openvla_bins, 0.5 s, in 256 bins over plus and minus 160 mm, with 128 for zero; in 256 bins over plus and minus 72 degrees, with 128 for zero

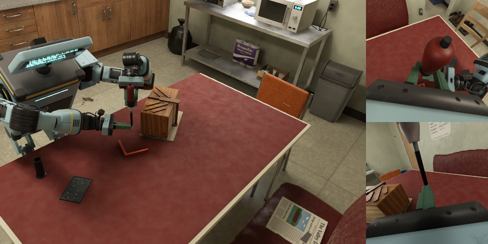R -263 23 1540, 98 11 17, 8 59 -80, 0. L -240 -87 1460, 1 99 -15, -99 -1 -10, 33. Base. Camera 1174, 8 -80 -59

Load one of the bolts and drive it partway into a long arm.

128 128 128 128 128 128 35 128 128 128 128 128 128 52 128 128 128
